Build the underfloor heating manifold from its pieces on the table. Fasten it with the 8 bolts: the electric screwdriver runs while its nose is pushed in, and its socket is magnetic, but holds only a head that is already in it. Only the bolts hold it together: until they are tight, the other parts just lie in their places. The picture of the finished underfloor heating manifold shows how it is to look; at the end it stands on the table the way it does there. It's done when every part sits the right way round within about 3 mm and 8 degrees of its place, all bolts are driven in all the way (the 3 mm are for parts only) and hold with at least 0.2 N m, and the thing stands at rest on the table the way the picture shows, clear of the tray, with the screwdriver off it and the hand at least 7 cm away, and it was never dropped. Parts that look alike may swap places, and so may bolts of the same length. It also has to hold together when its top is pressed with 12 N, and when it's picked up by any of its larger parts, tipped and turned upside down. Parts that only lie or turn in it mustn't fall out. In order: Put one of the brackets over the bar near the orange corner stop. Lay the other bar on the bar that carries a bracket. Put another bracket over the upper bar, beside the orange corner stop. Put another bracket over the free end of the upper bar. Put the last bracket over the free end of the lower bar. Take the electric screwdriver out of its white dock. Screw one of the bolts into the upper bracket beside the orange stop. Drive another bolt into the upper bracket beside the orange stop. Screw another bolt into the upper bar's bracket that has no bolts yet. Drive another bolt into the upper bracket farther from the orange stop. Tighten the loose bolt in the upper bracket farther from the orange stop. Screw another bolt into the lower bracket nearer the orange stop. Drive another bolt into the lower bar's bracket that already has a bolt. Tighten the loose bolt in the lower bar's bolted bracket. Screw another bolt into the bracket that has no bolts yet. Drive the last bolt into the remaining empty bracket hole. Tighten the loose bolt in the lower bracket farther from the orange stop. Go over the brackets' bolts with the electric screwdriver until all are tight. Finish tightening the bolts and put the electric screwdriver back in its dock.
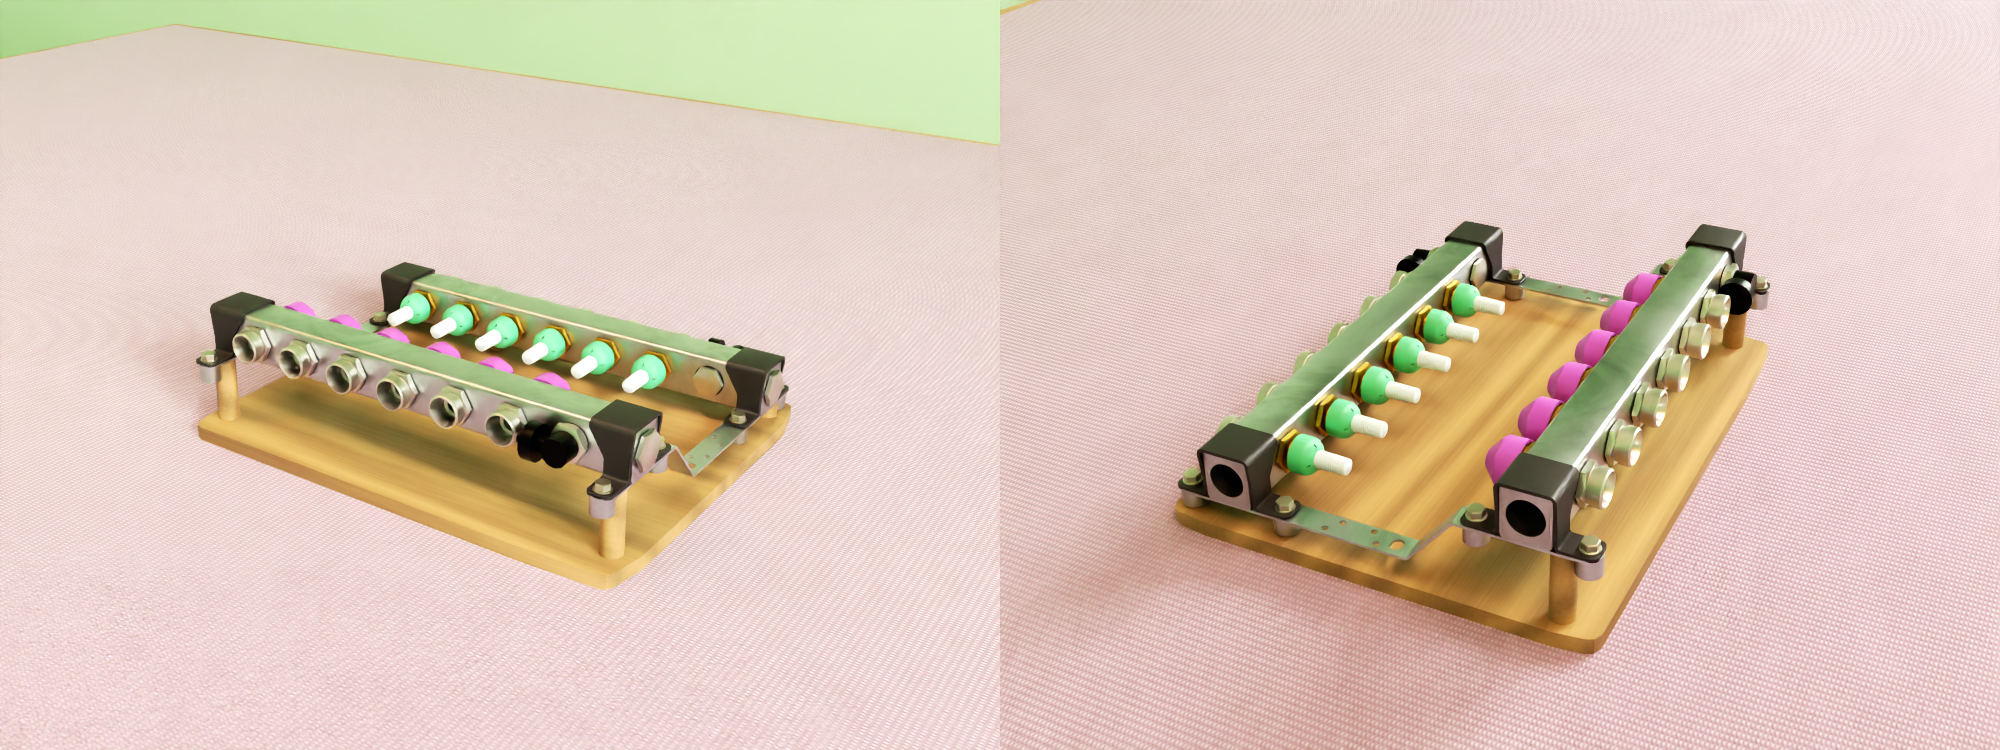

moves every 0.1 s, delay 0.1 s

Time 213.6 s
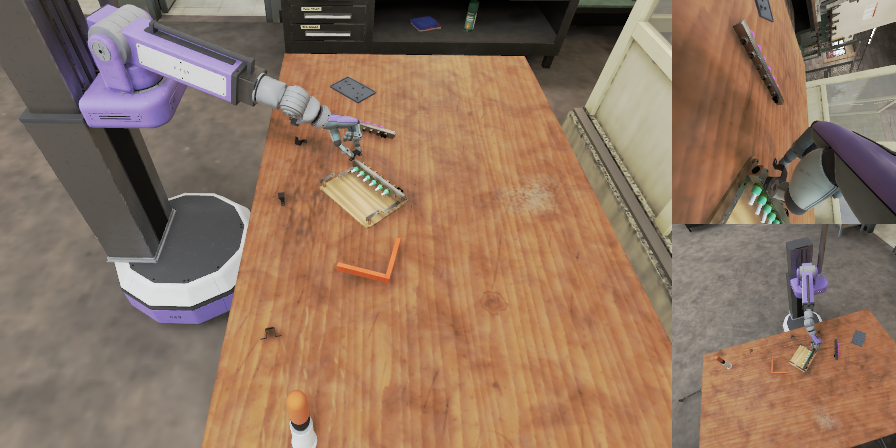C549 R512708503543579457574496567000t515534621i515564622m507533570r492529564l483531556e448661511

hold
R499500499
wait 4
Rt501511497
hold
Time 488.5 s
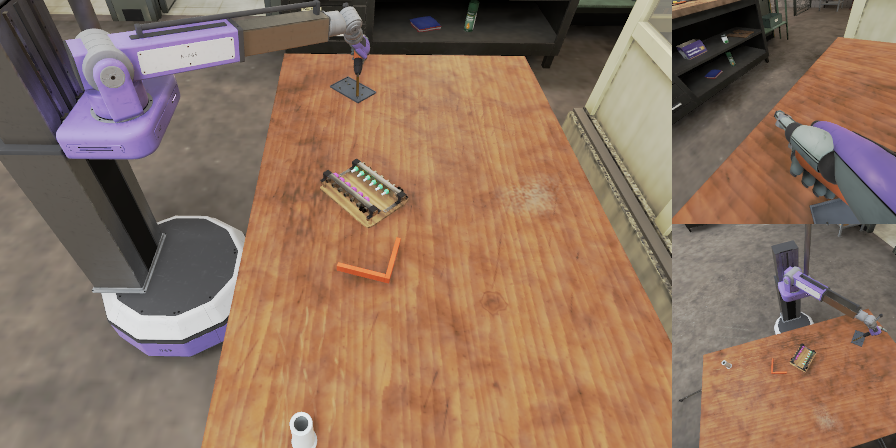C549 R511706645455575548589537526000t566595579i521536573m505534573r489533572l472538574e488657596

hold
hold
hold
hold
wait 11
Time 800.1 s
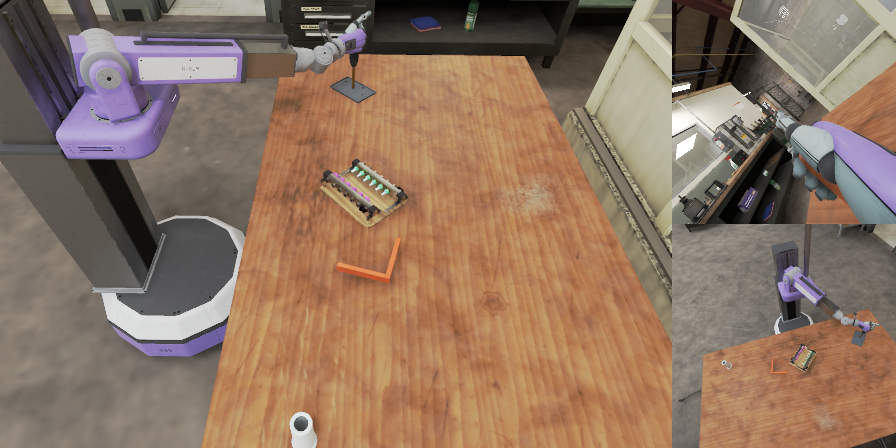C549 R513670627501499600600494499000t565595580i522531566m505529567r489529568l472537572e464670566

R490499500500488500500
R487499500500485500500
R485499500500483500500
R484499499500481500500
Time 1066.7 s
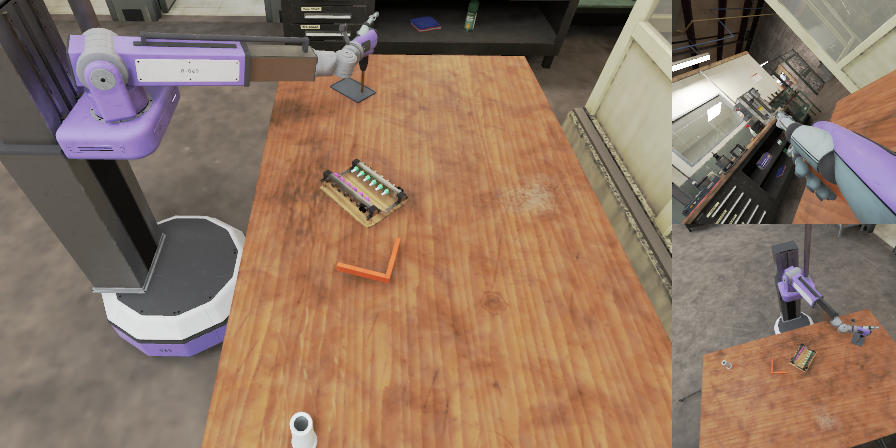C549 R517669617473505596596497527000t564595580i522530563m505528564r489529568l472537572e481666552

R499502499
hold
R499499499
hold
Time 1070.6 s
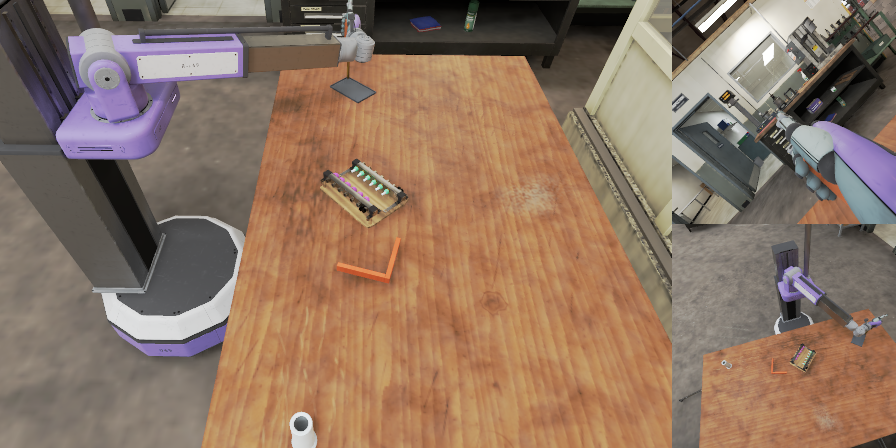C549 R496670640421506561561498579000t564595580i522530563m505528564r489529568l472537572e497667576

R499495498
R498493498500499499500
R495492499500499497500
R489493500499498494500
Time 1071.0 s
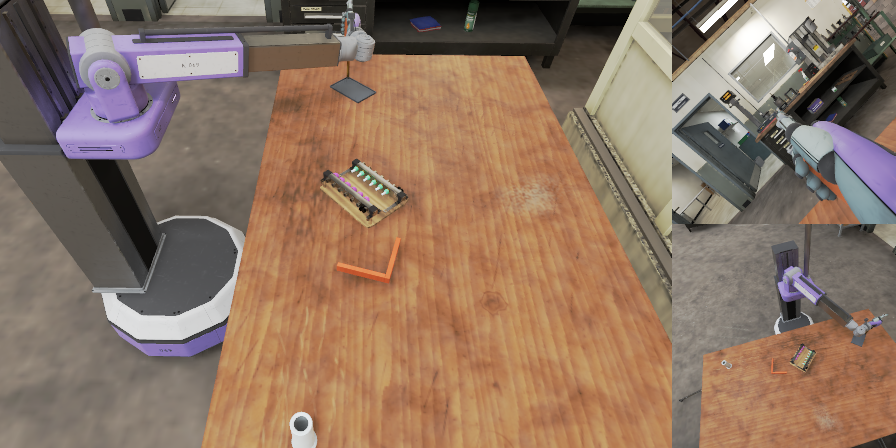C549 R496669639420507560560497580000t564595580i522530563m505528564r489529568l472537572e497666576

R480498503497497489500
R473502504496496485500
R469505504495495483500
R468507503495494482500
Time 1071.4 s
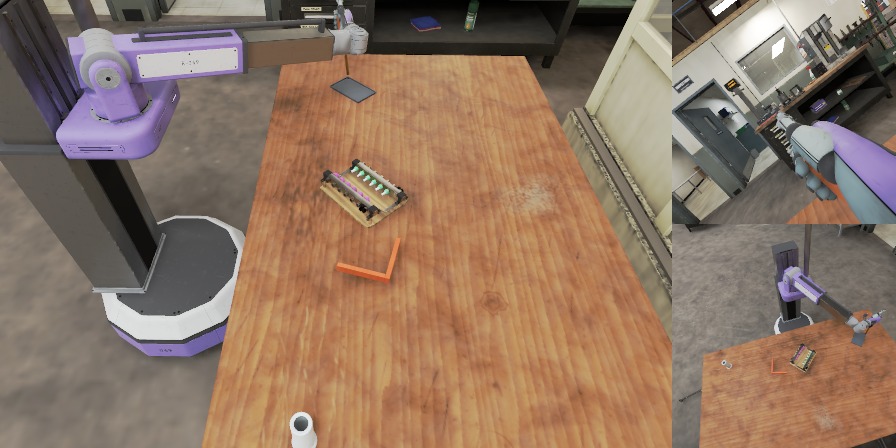C549 R486670641420524555555490583000t564595580i522530563m505528564r489529568l472537572e490661578

R469509500495493481500
R469511498495492481500
R470514497495492481500
R472516495495492481500
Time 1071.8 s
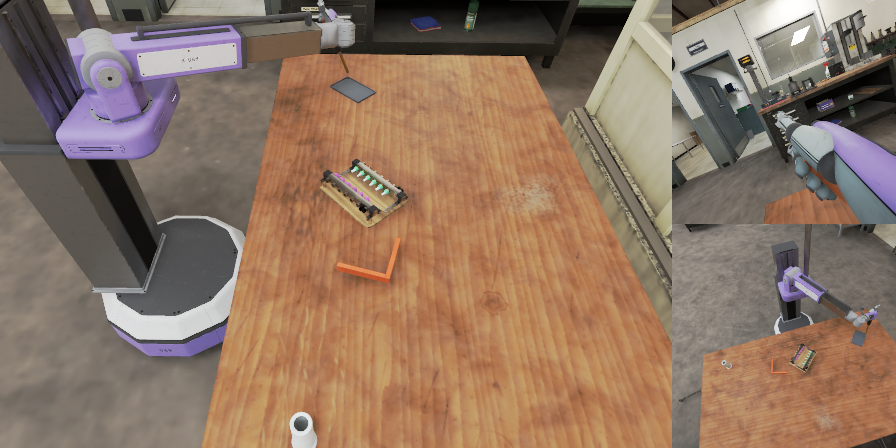C549 R474677640424547545542483589000t564595580i522530563m505528564r489529568l472537572e480658580

R475518494495491482500
R477520492495491482500
R479522491495490482500
R481522489495490482500
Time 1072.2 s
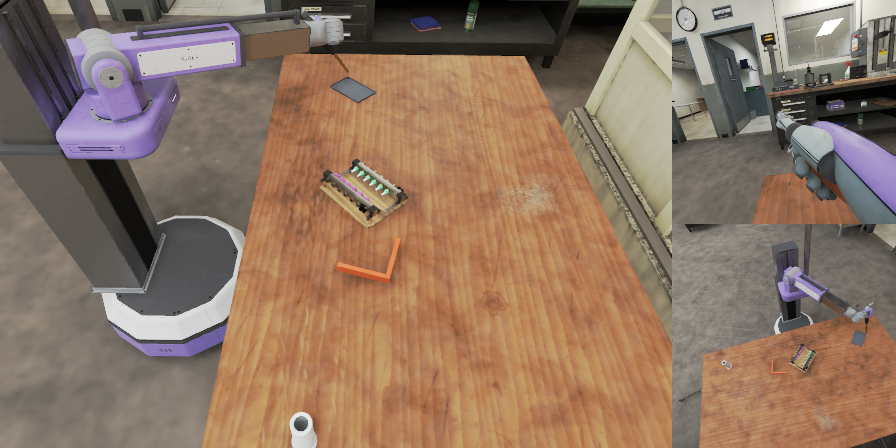C549 R464686637434567533526480594000t564595580i522530562m505528564r489529568l472537572e472657580

R483522487495489483500
R484522485495489483500
R487522483495488483500
R489521482495488484500
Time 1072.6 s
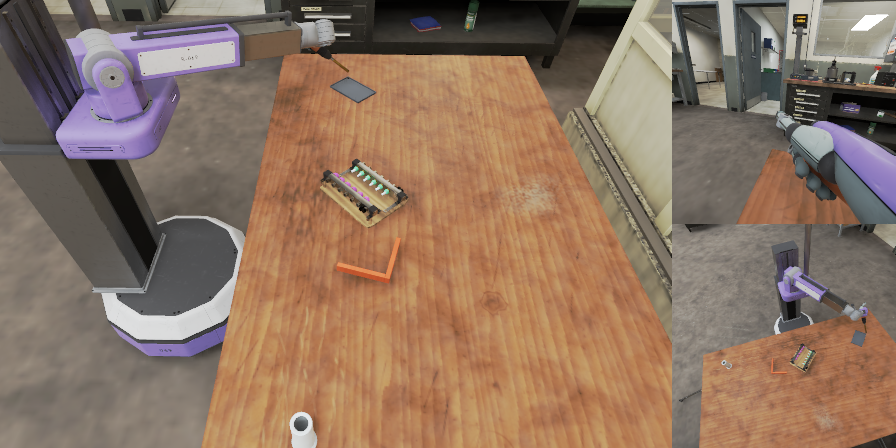C549 R459697631447583519507482598000t564595580i522530562m505528564r489529568l472537572e466659580

R491521481495487484500
R493521479495487484500
R496521477495487485500i500502497
R498521476495487486500
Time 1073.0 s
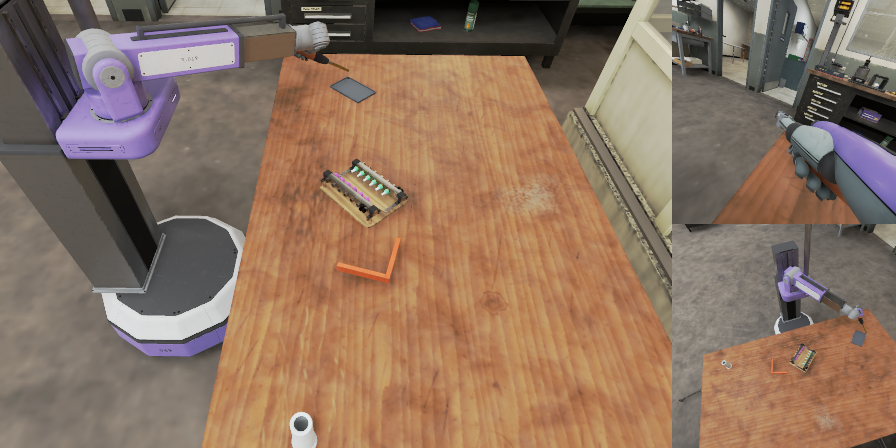C549 R457707622463593505486489598000t564595580i522530562m505528564r489529568l472537572e462661578

R500520476495486486500
R503518476495485486500
R506516476495485486500
R509515475495485487500
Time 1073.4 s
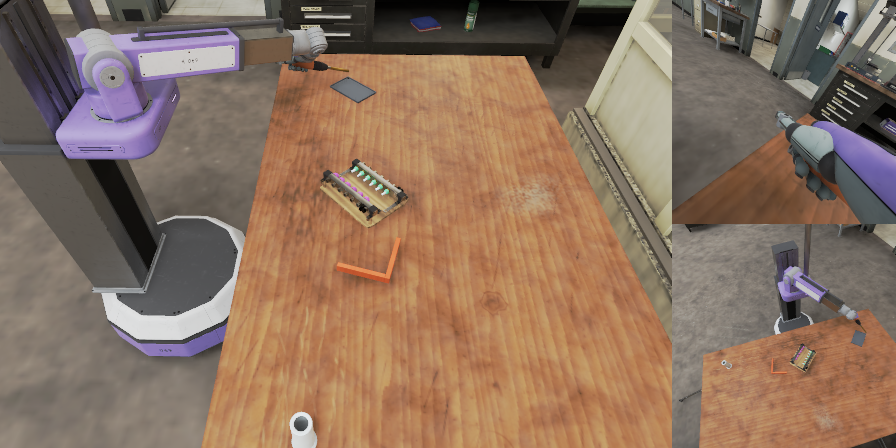C549 R459716612481598493465500594000t564595580i522531563m505528564r489529568l472537572e461663577

R510513474495485488500
R512511474494484488500
R514509474494484488500
R517507474494484489500
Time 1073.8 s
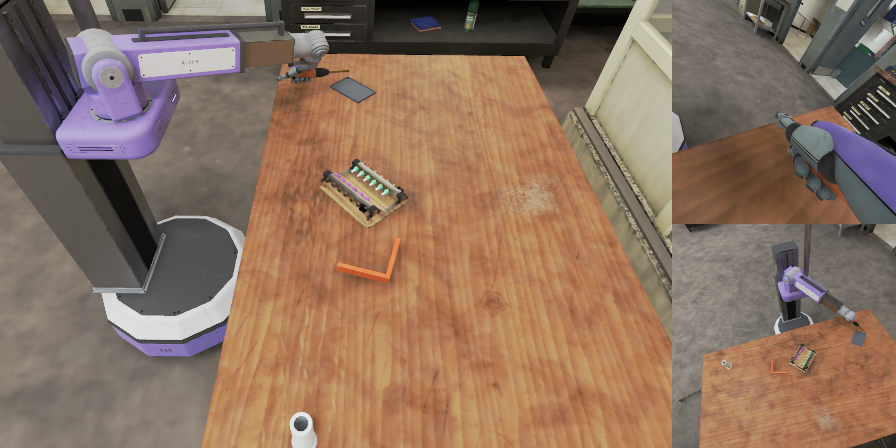C549 R465722601499599483446514583000t564595580i522531563m505528564r489529568l472537572e462664575

R518504474494484490500
R520502474494484490500
R522500475494483490500
R524498477494483491500
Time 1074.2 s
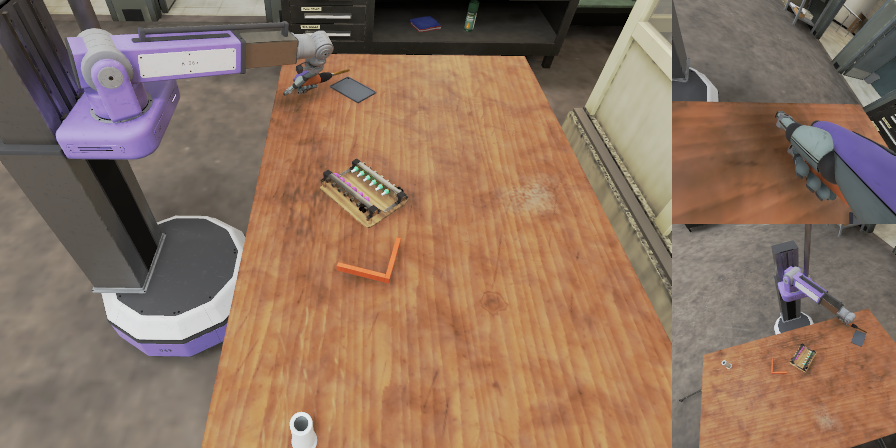C549 R474724590517596477431528567000t564595580i522531563m505528564r489529568l473537572e466663573

R525496478493483492500
R527494479493483493500
R527492481493483493500
R528490483492483493500
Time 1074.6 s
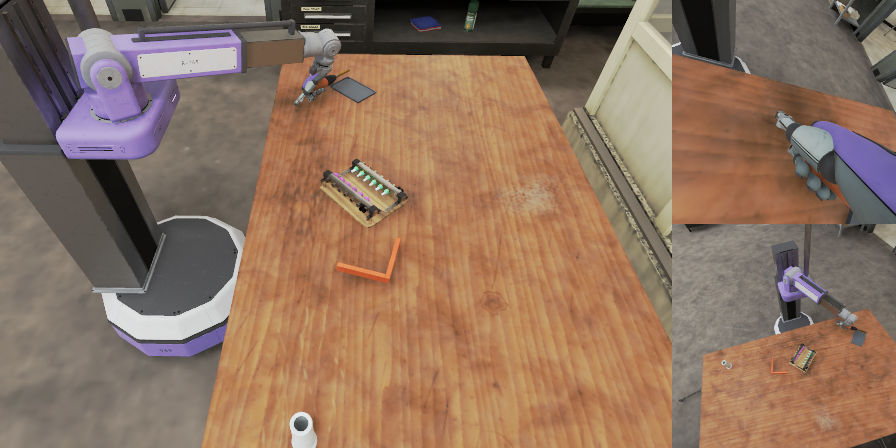C549 R485722582532591474421540545000t564595580i522531562m505528564r489529568l473537572e472661573

R529488485492483494500
R529486487492483495500
R531484489492482496500
R531482492492483496500
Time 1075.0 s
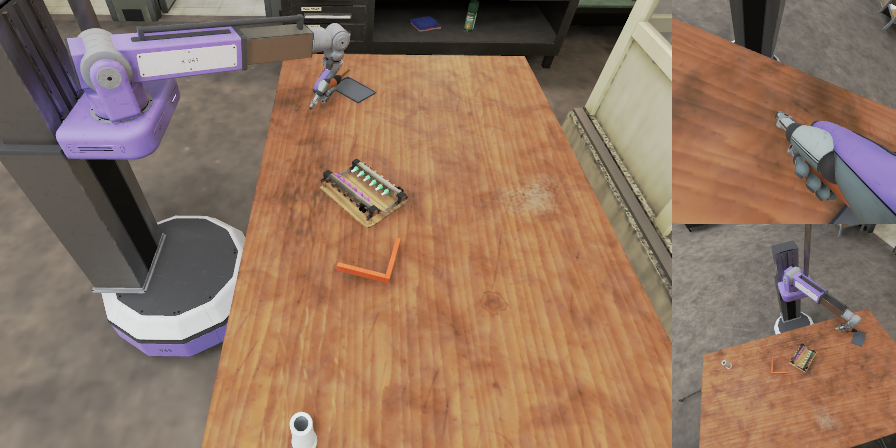C549 R498717576544586473415550519000t564595580i522531562m505528564r489529568l473537572e478658575

R531482494491483497500
R530483496491483497500
R530483499491483498500
R530483502490483498500
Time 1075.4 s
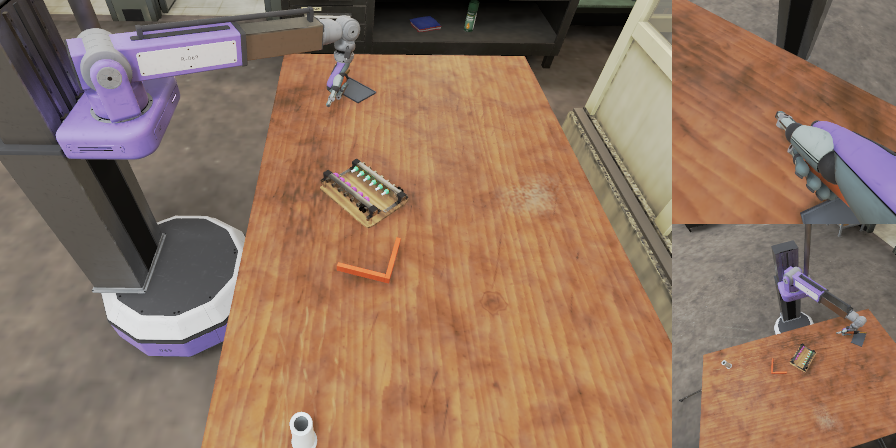C549 R513710575554580474416553488000t564595580i522531562m505528564r489529568l473537572e486654581

R529483504490483499500
R527483506490484500500
R525483507490485500500
R522486508492487500500
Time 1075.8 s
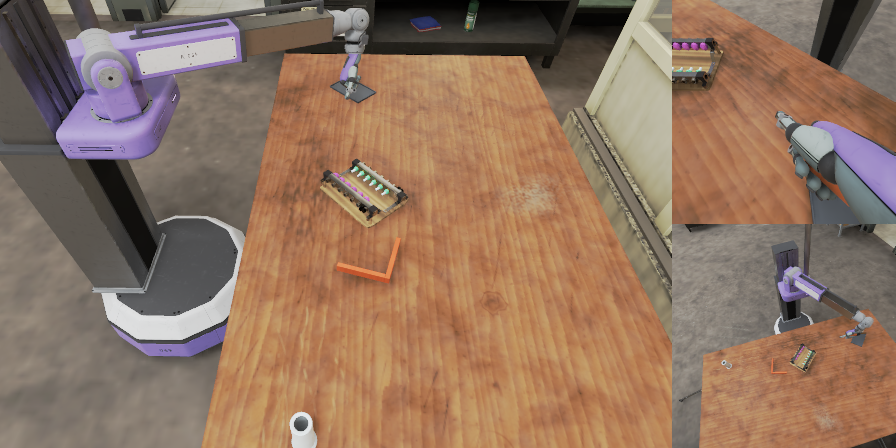C549 R523705577559577475421550464000t564595580i522531562m505528564r489529568l473537572e493652589

R515492506495491500500
R507497503497496500500
hold
R499498499501499500500
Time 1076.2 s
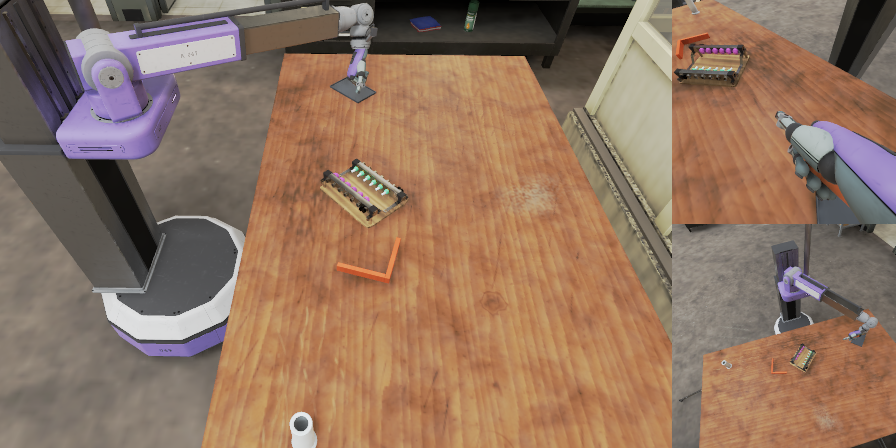C549 R528703579561575475424547455000t564595580i522531562m505528564r489529568l472537572e496652593

R499498499
R499498499502500501500
hold
hold
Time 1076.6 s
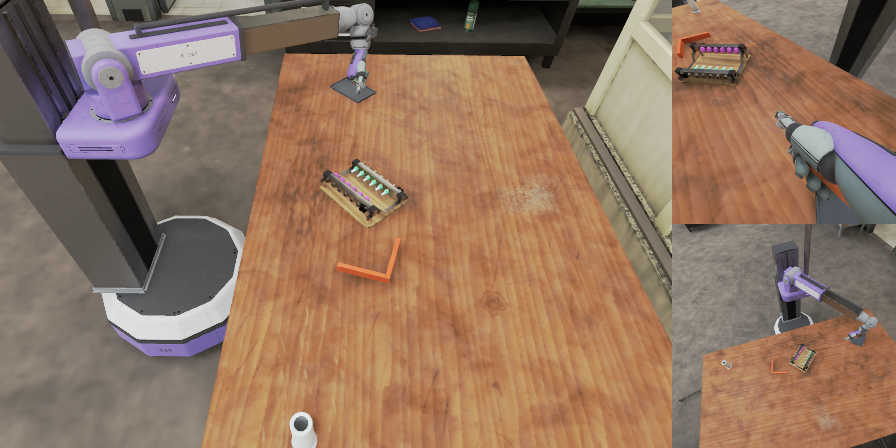C549 R528703579561576476424547455000t564595580i522531562m505528564r489529568l472537572e496652593

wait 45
R498499499501500500500
R497502499502500498500
R496505499502501496500
R496505498502501495500
R496504498502500496500
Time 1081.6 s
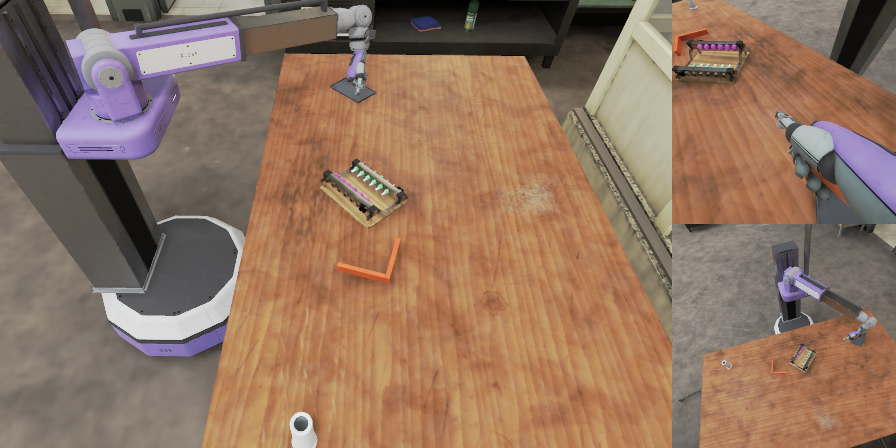C549 R527705579564573477426550456000t564595580i522531562m505528564r489529568l472537572e493654592

R497501499502500498500
hold
hold
hold
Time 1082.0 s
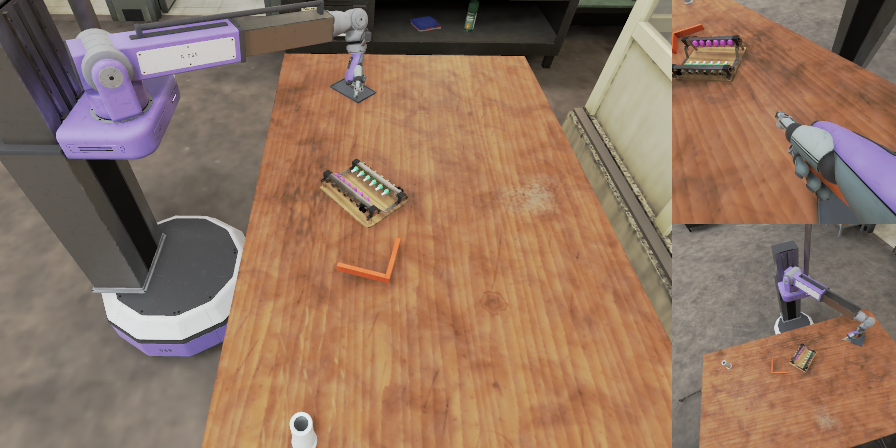C549 R527706579566572477427553457000t564595580i522531562m505528564r489529568l472537572e491654592

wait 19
R499500500
R498502502
R498502502
R498501501
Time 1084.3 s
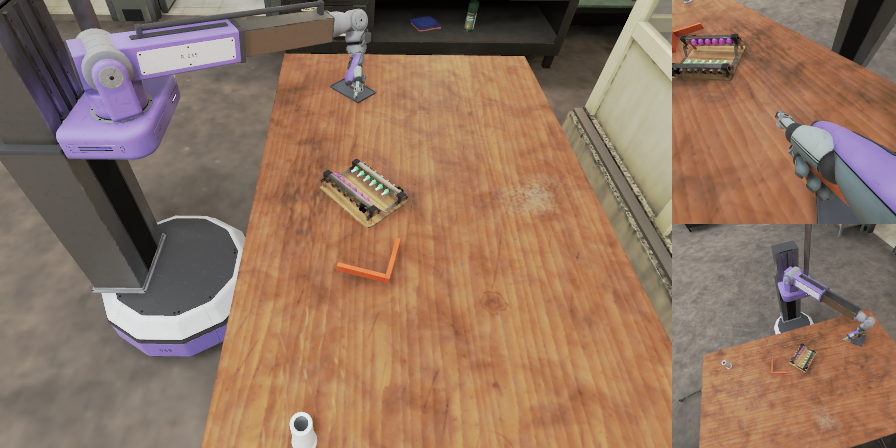C549 R526707579566572477427553457000t564595580i522531562m505528564r489529568l472537572e491655592

R499500500
R499500500
R499500499
R498500498
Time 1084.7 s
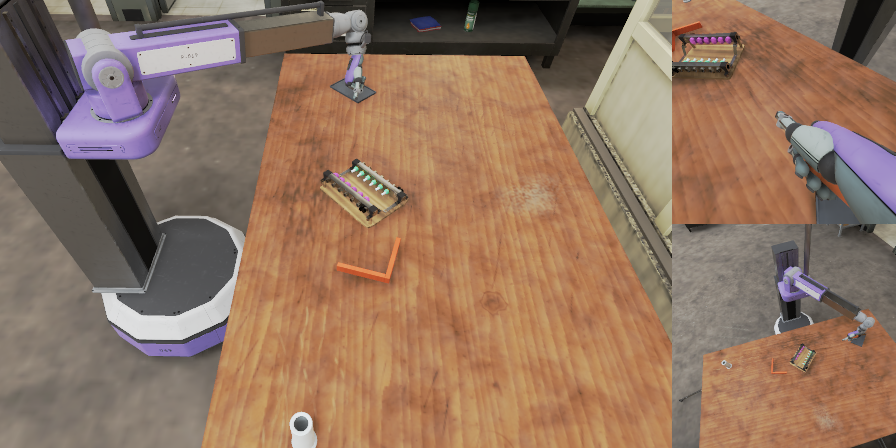C549 R526708579566572477427553457000t564595580i522531563m505528564r489529568l472537572e491656592

R499500499
hold
R500499500500500500500
R499499500m500502492
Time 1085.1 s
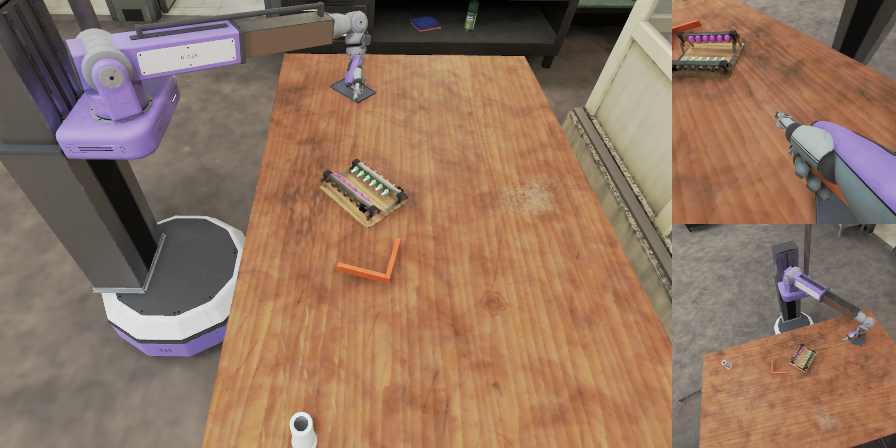C549 R527709579566572478427553457000t564595580i522531563m505528564r489529568l472537572e491657592

hold
R499499501
R499498501
R498497501
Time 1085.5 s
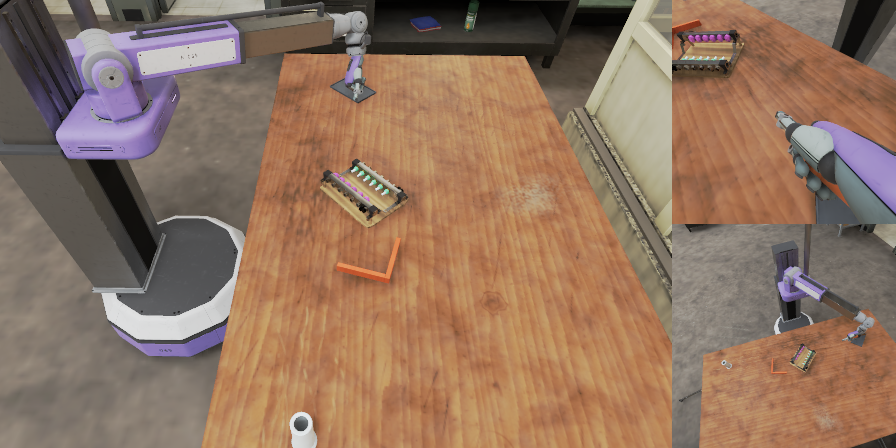C549 R526709580566572478427553457000t564595580i522531563m505528564r489529568l472537572e491657592

R498497501
R499497501
R499496500
R499495498
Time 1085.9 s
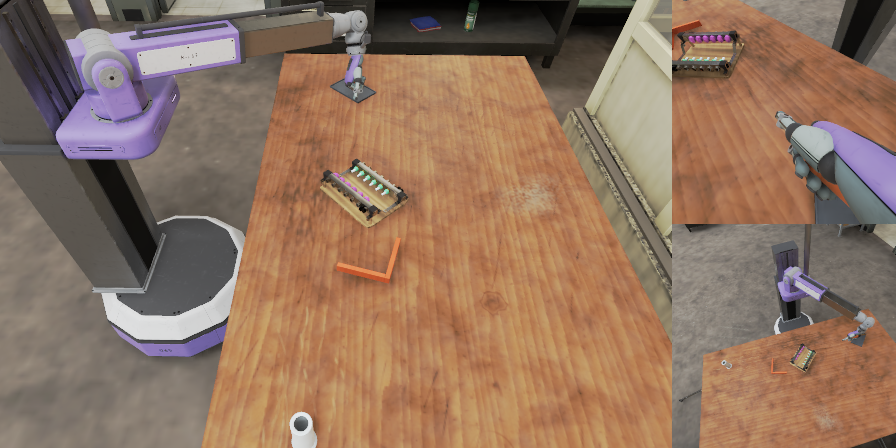C549 R526708580566572478427553457000t564595580i522531563m505528564r489529568l473537572e491656593

R499493497
R499490497
R499492498
hold
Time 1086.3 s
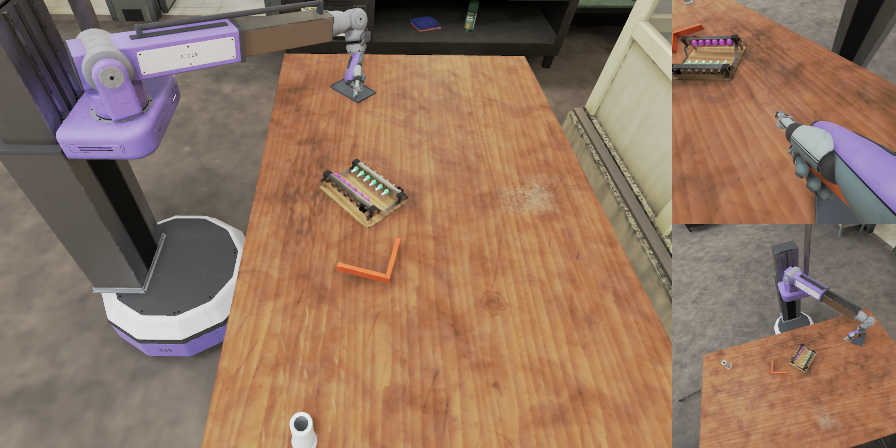C549 R526706579566571477427553457000t564595580i522531563m505528564r489529568l473537572e491654592

R499498499
hold
hold
hold
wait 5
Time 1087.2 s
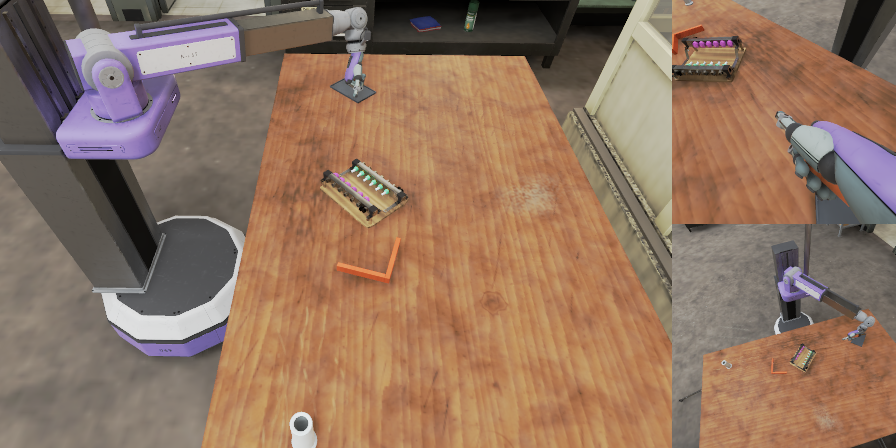C549 R526706579566571477427553457000t564595580i522531563m505528564r489529568l473537572e491654592

hold
hold
hold
hold
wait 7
